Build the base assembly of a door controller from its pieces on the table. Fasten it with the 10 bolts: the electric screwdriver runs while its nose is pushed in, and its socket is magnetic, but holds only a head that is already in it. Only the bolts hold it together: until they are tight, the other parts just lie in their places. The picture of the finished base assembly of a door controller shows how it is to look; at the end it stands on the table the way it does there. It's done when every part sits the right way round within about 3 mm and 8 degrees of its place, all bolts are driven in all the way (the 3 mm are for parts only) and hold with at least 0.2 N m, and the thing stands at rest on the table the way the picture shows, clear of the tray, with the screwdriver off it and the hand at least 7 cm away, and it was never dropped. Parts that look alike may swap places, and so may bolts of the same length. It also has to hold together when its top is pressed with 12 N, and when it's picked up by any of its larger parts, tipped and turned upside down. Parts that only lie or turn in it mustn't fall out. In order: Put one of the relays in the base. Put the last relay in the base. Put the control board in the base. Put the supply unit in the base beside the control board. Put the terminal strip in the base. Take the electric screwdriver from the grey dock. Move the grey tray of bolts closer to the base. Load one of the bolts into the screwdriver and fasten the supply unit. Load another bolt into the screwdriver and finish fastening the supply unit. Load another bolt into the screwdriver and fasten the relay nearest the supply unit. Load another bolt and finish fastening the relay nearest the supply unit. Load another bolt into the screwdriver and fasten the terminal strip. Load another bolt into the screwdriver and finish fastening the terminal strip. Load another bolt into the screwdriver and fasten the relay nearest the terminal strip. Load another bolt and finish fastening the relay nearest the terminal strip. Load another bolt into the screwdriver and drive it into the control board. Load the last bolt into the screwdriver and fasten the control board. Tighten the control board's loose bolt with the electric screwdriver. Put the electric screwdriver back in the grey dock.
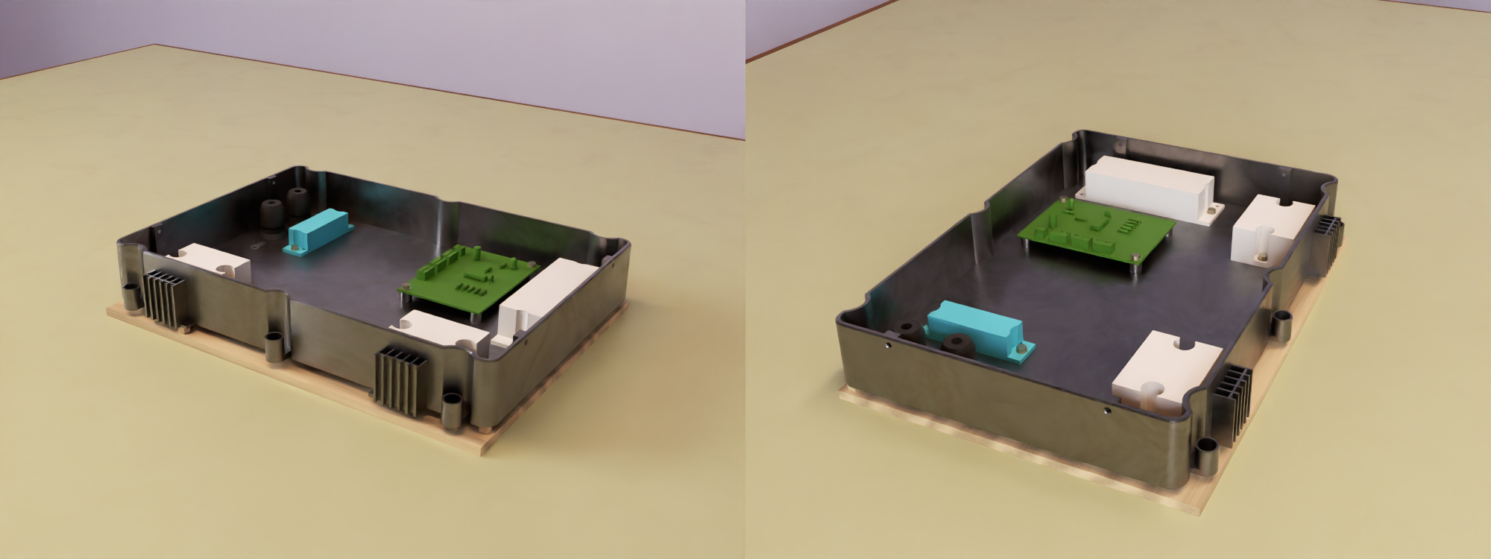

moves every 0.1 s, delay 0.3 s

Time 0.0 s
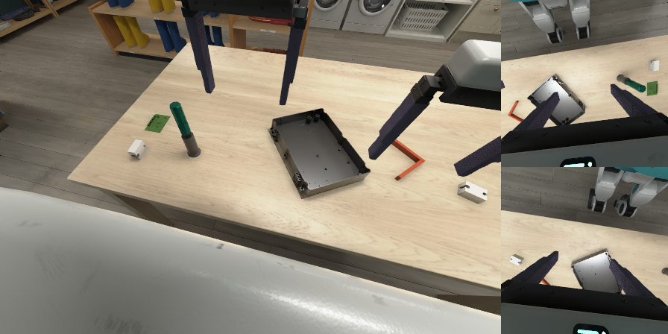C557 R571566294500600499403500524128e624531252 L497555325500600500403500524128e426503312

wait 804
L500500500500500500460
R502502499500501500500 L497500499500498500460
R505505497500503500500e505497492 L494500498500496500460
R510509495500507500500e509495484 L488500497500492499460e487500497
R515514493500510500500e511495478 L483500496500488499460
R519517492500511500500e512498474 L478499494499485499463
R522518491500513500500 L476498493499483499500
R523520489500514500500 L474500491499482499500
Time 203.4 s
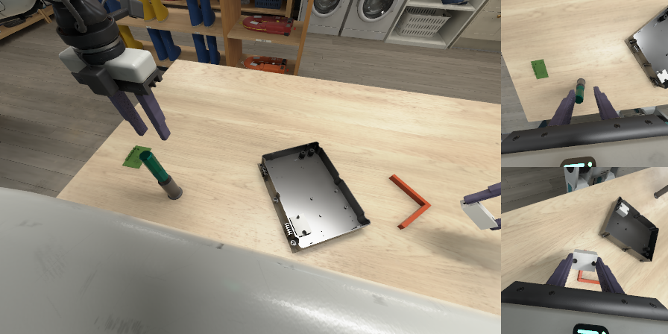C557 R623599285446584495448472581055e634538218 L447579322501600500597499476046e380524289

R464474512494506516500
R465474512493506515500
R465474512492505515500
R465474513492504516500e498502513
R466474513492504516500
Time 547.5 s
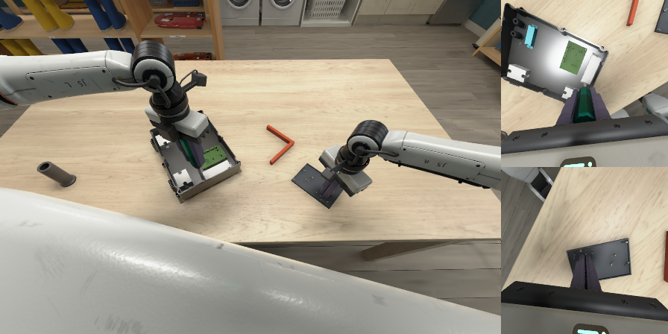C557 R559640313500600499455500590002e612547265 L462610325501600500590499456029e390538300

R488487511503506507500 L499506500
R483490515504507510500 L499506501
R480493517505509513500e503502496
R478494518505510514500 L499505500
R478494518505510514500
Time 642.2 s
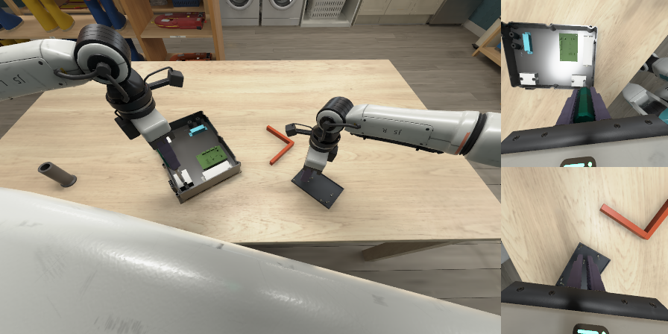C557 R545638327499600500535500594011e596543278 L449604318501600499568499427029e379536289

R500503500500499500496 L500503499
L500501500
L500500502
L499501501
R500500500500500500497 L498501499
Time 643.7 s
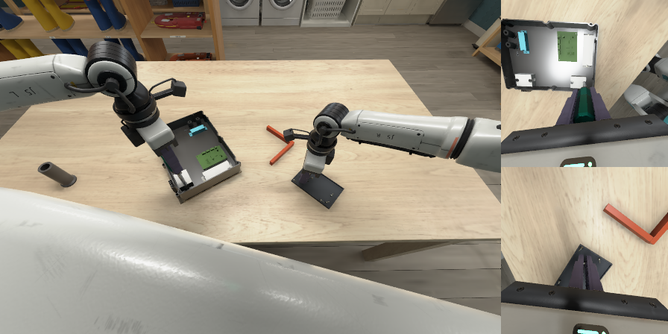C557 R544641327499600500533501594006e595545279 L449607318501600500568499427029e379537289

L500501500
L500501500
hold
hold
hold
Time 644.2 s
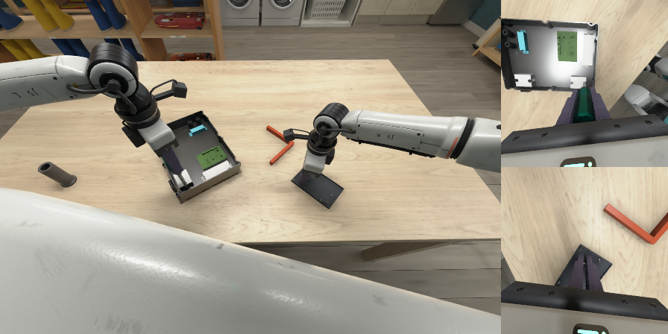C557 R544641327499600500533501594006e595545279 L449608318501600499568499427029e379537289

hold
hold
hold
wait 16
L500500500
L500502500
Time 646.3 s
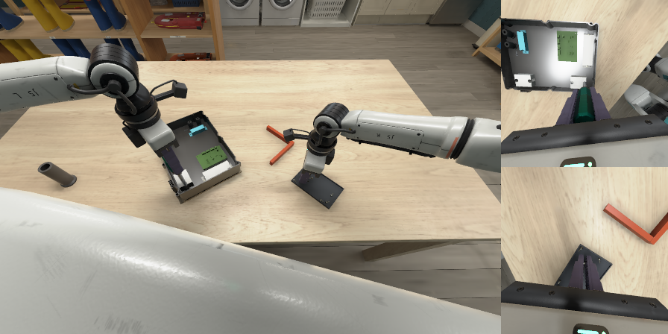C557 R544641327499600500533501594006e595545279 L449608318501600499568499427029e379537289

R501499500 L500504500
R501499498 L500505500
R500498497 L499506499
R500499496 L499506500
R501500496 L499505500
R501500497 L499506500
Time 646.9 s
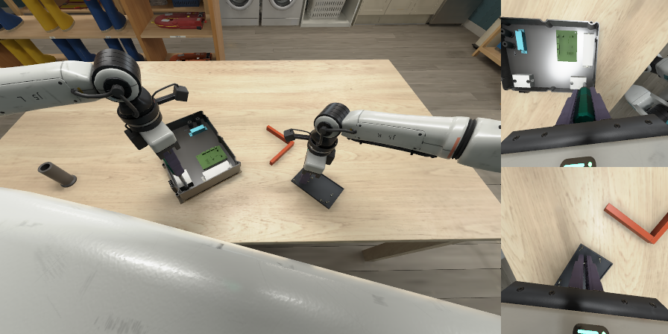C557 R544640327499600500533501594006e595544278 L449611318502600500568499427029e379538289

R500501498500500500505
hold
hold
hold
Le500497501
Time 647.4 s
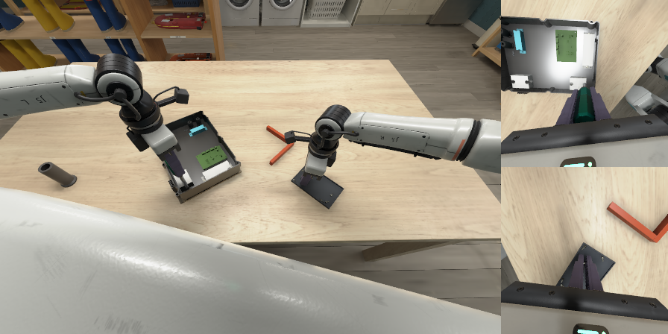C557 R545640325499600500533500594011e596544278 L449612319502600499568498427029e379538289

R500500500 L500504500
R502500499
R504499499 L499504499
R507500498
R510500497
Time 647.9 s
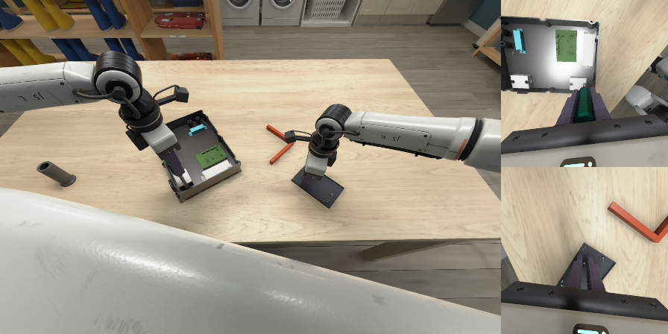C557 R545639325499600500533500594011e597544278 L449611319501600499568499427029e380537290

R511500497 L500504500
R508501498
R504502499
R501502499
hold
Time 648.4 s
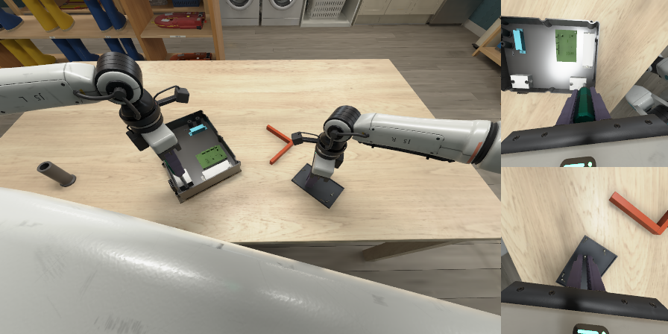C557 R550639324499600500533500594011e600543275 L449611319501600499568499427029e380537290

hold
R500500501500500500496
hold
L500504499
hold
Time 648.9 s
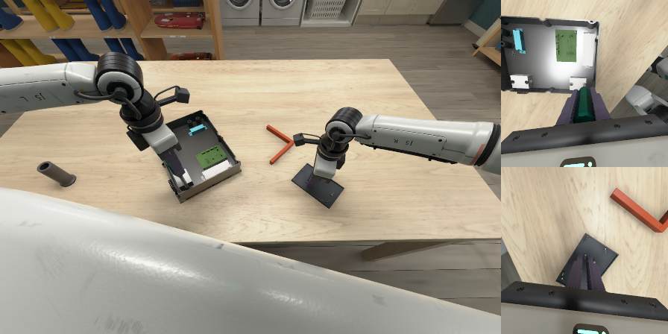C557 R550640323499600500533500594011e601544275 L449611319501600499568499427029e380537290

R500501500500500500497
hold
hold
hold
R500500500500500500497
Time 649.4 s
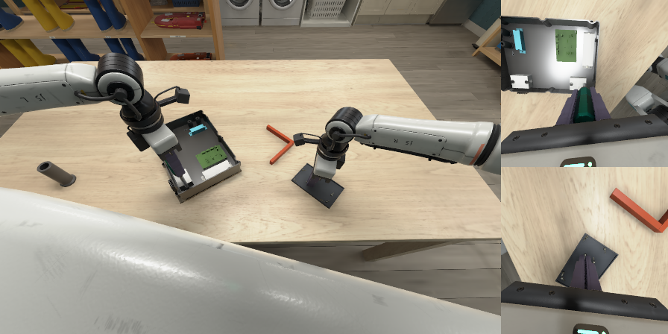C557 R550640323499600500533500594002e601544275 L450611319501600500568499427029e380537290

L499504500
hold
hold
hold
L500504500
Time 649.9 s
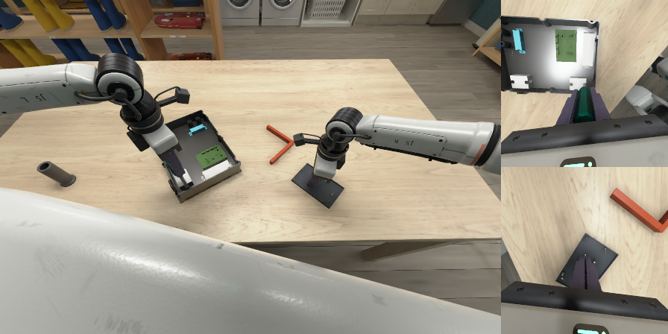C557 R550640323499600500533500594002e601544275 L449611319501600499568499427029e380537290

hold
hold
hold
hold
hold
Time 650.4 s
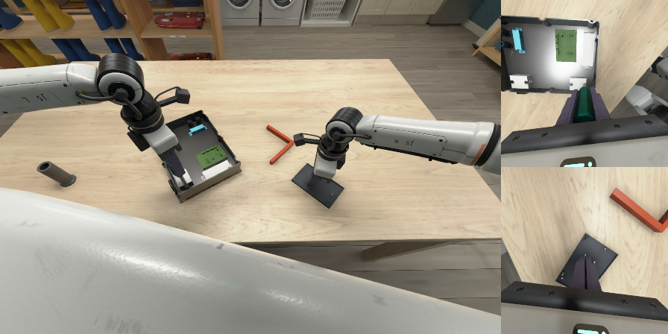C557 R550640323499600500533500594002e601544275 L449612319501600499568499427029e380537290

L500504500
hold
hold
L499504500
hold
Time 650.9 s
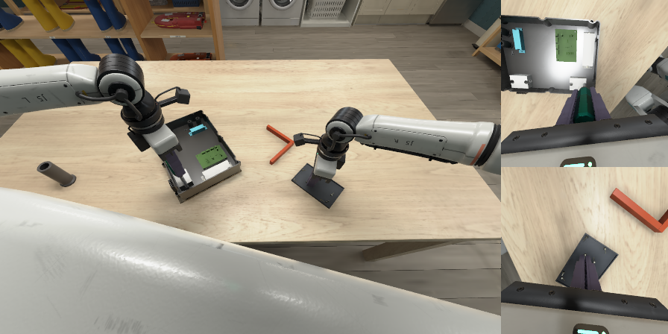C557 R550640323499600500533500594002e601544275 L450612319501600499568499427029e380537290

hold
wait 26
R500497500 L499502500
R499493501 L499499500
R496489503501501502500 L500493500
R493487505503502504500 L500486500
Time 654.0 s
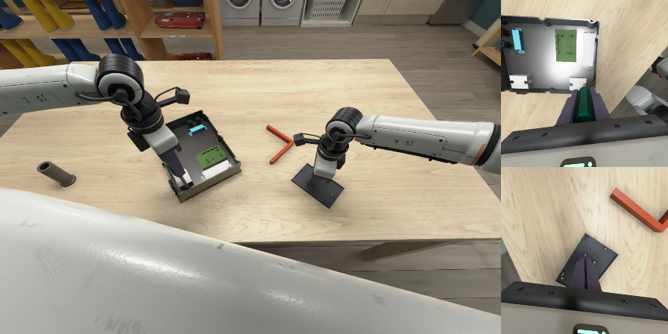C557 R550640323499600500533500594002e601543275 L449612319501600499568498427029e380537290

R490486508506503507500e508493495 L498474498
R485487512508504510500 L496467496
R481490516510505512500 L494473494
R479494518511505513500 L495483494
R479494518511505514500 L496491497
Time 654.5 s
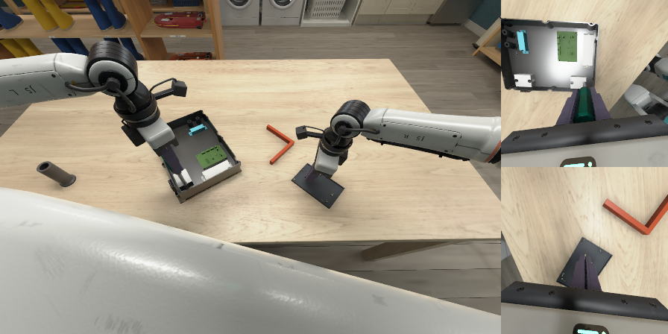C557 R546634326491599507536497593002e604541273 L449604318501600500568499427029e378534288

R479493518511505514500
R480493519511505514500
R479492519511505515500
R479491518511505515500
R479491518511504515500
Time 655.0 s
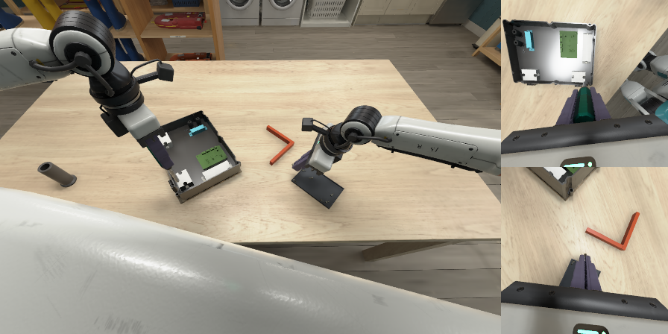C557 R535629336469591528547489588002e609546268 L447597316501600499568499427029e377533287

R479491517510504516500
R480491517510505516500
R481491517510504515500
R481491517510503515500 L500499499
R481491518509503516500
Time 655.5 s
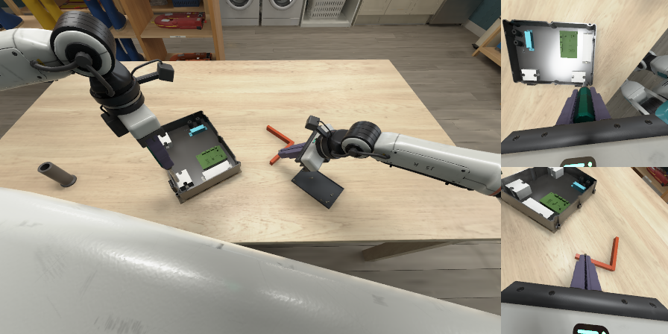C557 R524624346449571548558488581002e610556264 L447598316501600499568499427029e377533287

R480490518509503517500
R481490517509503516500
R482490516509503516500
R484491514508503515500e485514504
R486492512507502512500
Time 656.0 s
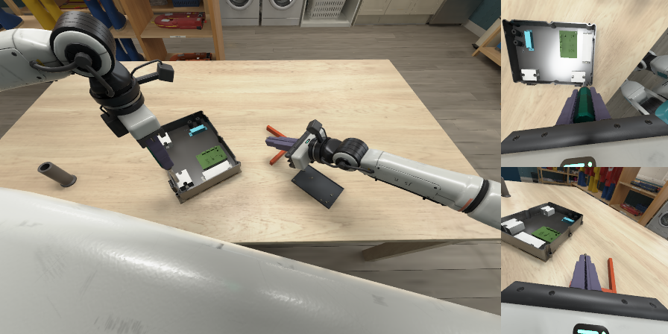C557 R513619356434544561566493575002e605566263 L447598316501600499568499427029e377533286

R490494509505501509500
R494496506503501506500
R497498503502501503500
hold
hold
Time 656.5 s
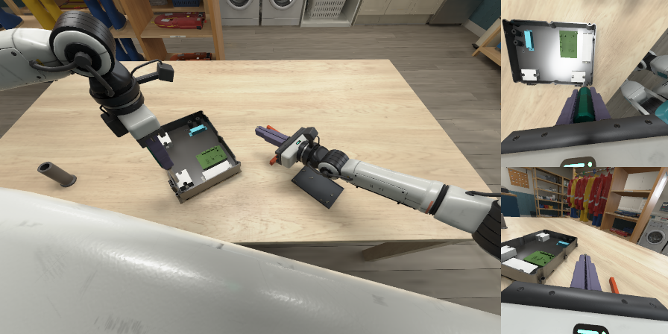C557 R506615362429520568569500572002e598570266 L447598316501600499568499427029e377533286

hold
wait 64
L501499501
L504498503
L509496507
L518493514
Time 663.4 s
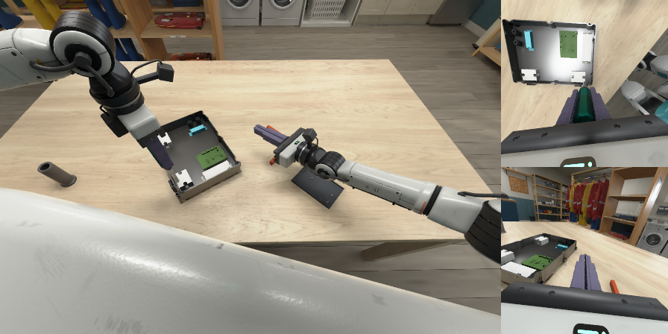C557 R505615363430518569570500572002e598571265 L447598316501600499568499427029e377533287

L526490521
L533487526
L538486530
L540486531
L540486530
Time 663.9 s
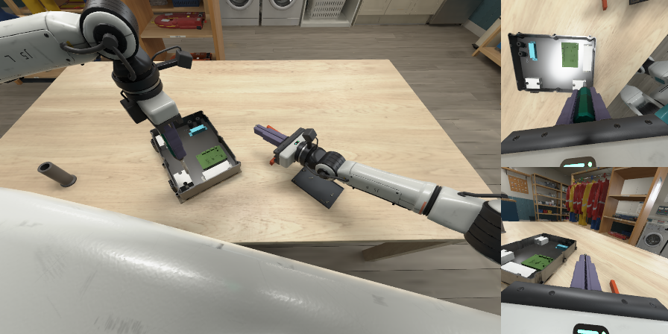C557 R505615363430519569570500572002e598571265 L458594325501600499568498427029e388533299

L540485530
L539484530e542489520
Re500502499 L540484531
L540486532
L540487531
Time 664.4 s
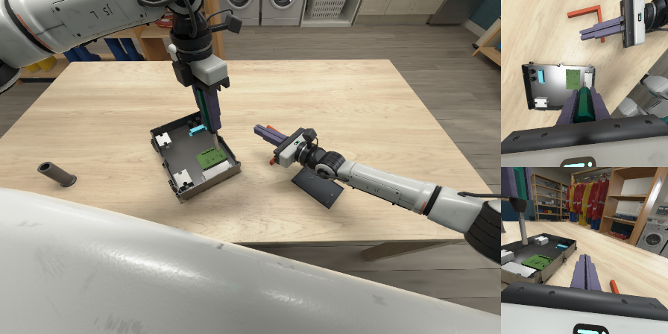C557 R505615363430518569570500572002e598571265 L480586341501600498568498427029e411529313

L538488530
L531492525
L523496520
L514500514
L507502508
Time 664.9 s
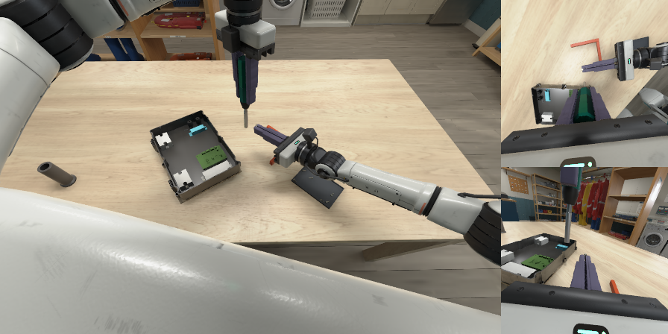C557 R505615363430518569570500572002e598571265 L501580357501600498568498427029e438525319

hold
hold
hold
hold
hold
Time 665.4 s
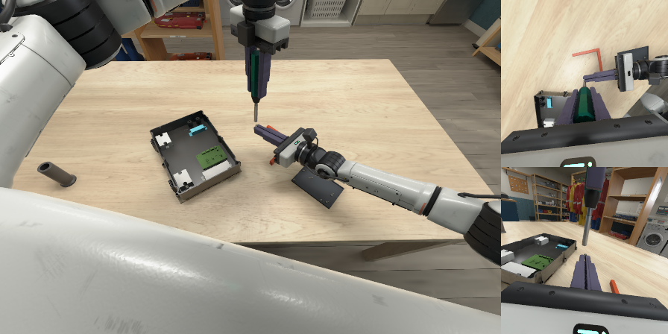C557 R505615363430518569570500572002e598571265 L505581361501600499568499427029e444525319

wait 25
L500501500500499500500
L501505501500497500500
L502509502500495500500
L502511502501493500500
L501510502501493500500
L500507501500495500500
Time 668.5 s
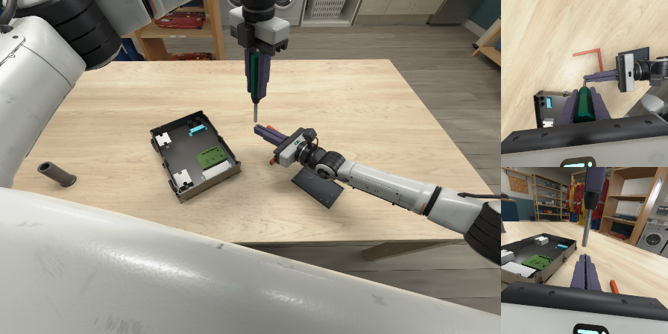C557 R505615363430518569570500572002e598571265 L505582361501600499570499429029e444526319

L500503501500496500500
L500501501500496500500
L500500500500495500500
L500500500500494500500
L500501499500493500500
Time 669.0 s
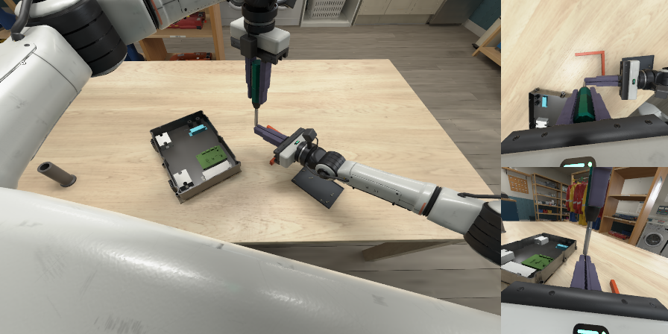C557 R505615363430519569570500572002e598571265 L506586362501600500578499437029e444527319

L501501500500493500500
L501500500500494500500
L500500500500494500500
L500500500500494500500
L499500500500494499500
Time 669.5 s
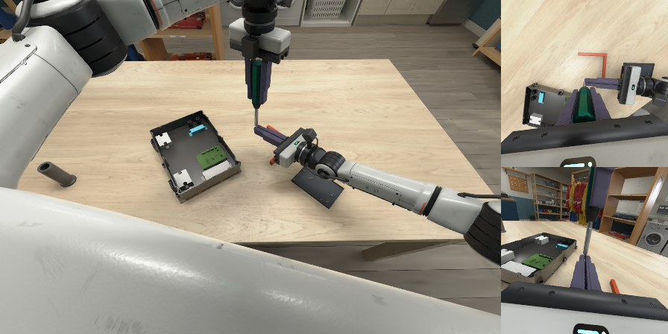C557 R505615363430519569570500572002e598571265 L506587363501600500585499447029e445527319

L500500500500494500500
L500500500500493500500
hold
L500500500500500500500
L500500500501503500500
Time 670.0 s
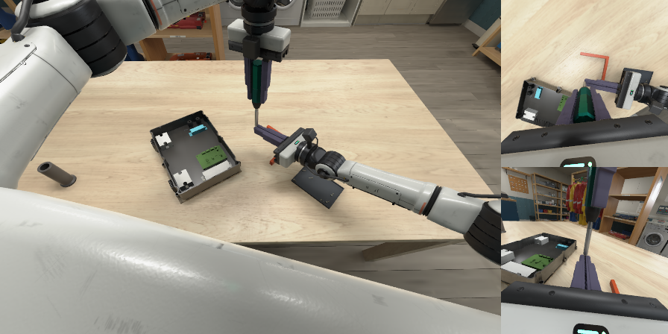C557 R505615363430519568570500572001e598571265 L506587363501600500590499457029e445527319

hold
L500500500500501500500
hold
hold
hold
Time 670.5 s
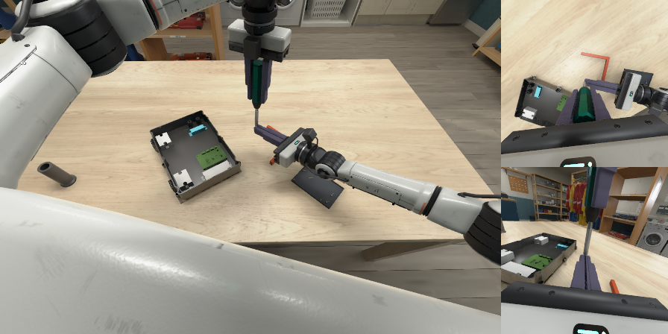C557 R505615363430519569570500572002e598571265 L506587363502600500590499457029e444527319

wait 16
L500500500500497500500
L499500500500495500500
L499500500500494500500
L499500499500494500500
L500500499500494500500
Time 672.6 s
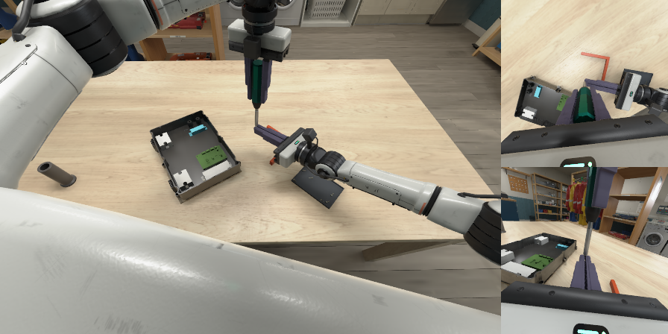C557 R505615363430519569570500572002e598571265 L506587363502600500591499459029e444527319

L501500500500495500500
L500500500500499500500
L500500500500504500500
L500500500500506500500
L500500500500506500500
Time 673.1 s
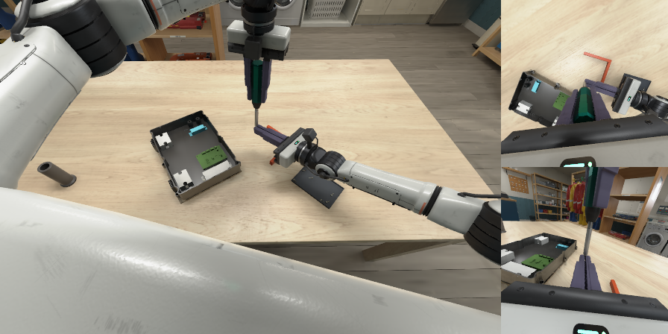C557 R505615363430519569570500572002e598571265 L506587363502600500595498468029e444527319

L500500500500506500500
L500500500500506500500
L501500500500506500500
L501500500501506500500
L500500499501506500500
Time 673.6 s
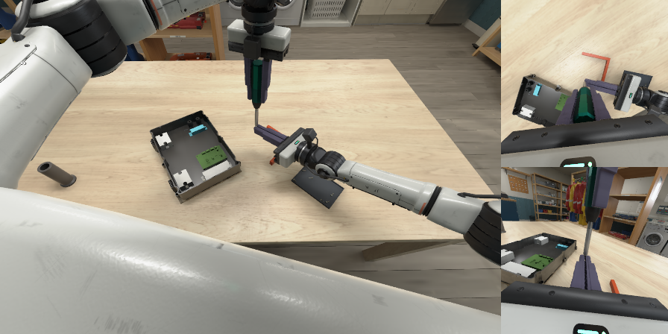C557 R505615363430519569570500572002e598571265 L506587363502600500591498458029e444528319

L500500500500506500500
L500500500500505500500
L500500500500505500500
L500500500500506500500
L500499500500506500500
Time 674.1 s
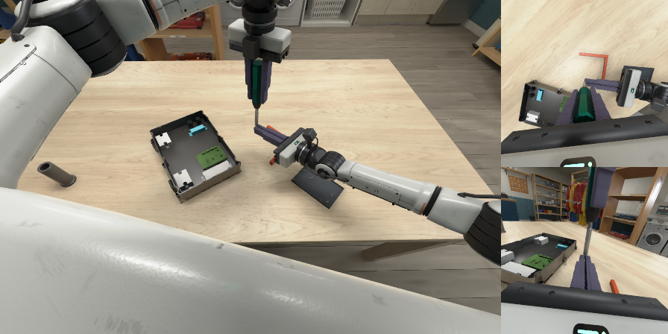C557 R505615363430519569570500572002e598571265 L506587363502600500586499448029e444528319

R500500499 L500499500500506500500
L500499500500506500500
L500499499500506500500
L500499499501506500500
L500499500500506500500
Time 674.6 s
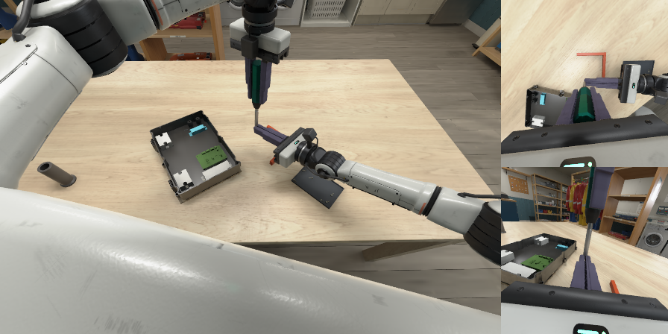C557 R505614363430518569570500572002e598572265 L506587363502600500579499439029e444528319

L500499501500505500500
L500500500500500500500
L500500500501497500500
L500500500500497500500
hold
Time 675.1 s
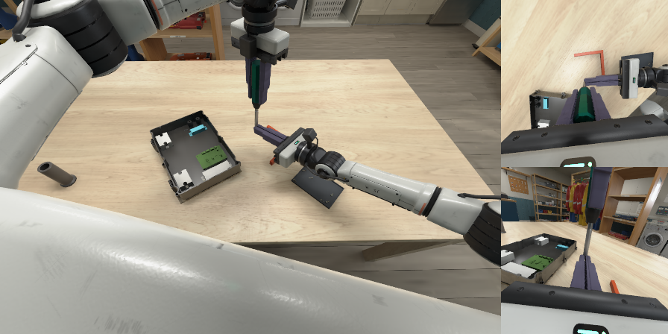C557 R505614362430518569570500572002e598572265 L506587362502600500573499432029e444528319

hold
hold
hold
L500499500
hold
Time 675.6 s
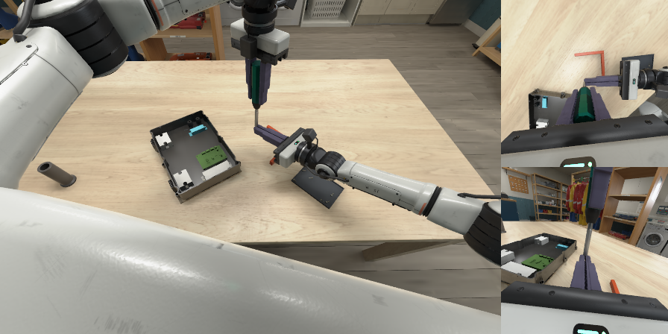C557 R505615362430519569570500572002e598572265 L506587362501600499575499434029e444528319

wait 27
R500500500500500500514
R500500500500500500509
hold
hold
hold
hold
hold
hold
hold
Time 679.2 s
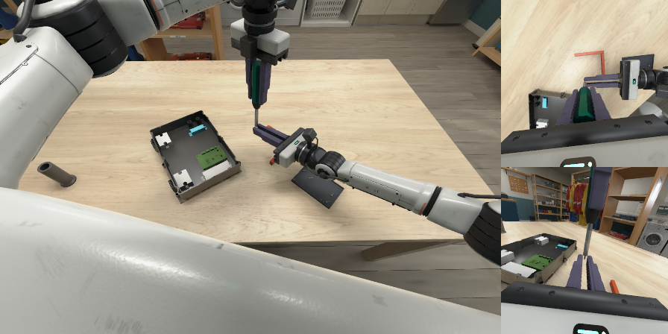C557 R505615363430519569570500572011e598572265 L506587362501600500575499434029e444528319

R501500499 L500498499
R502500498 L500497499
R505499495499500500500 L497495498
R508499493498500501500 L494493497
R510500491495501501500 L486494492
R510501490491503502500 L478496486
R510503491487504503500 L467501482
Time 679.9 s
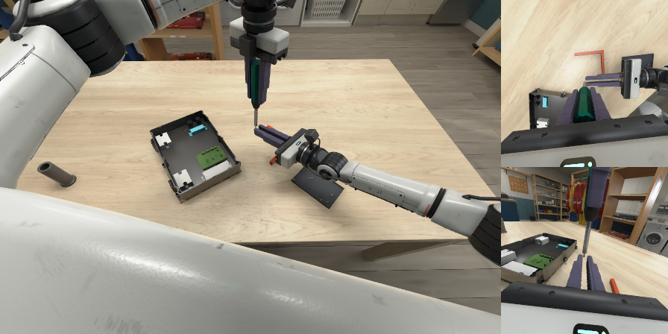C557 R507614361430519568570501572011e600571263 L505585362502600500575499434029e442527319

R509505493484504504500 L460506478
R508505494483505504500 L457509476
R508505493483505504500 L456510475
R509506493484505504500 L455510474
R509505495484506504500 L455509474
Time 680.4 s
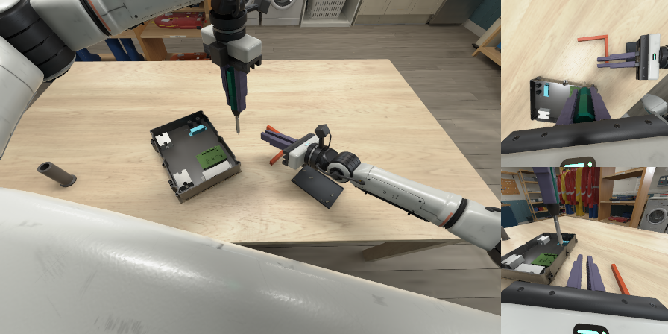C557 R513616356433533567574523563011e605575256 L487587352502600501575499434029e419529316

R508506494483507504500 L455509474
R509506493484507503500e502500498 L455509474
R509505493484507503500 L455509475
R510505494484508503500 L456509477
R509505494484509503500 L463509481
